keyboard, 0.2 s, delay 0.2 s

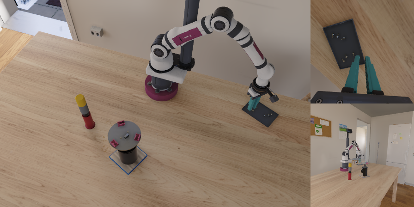R 442 1053 726, 5 100 -1, -90 4 -43, 13. Camera 1118, 0 82 58, 100 1 0

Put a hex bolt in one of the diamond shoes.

> d6 f13 w2 q2
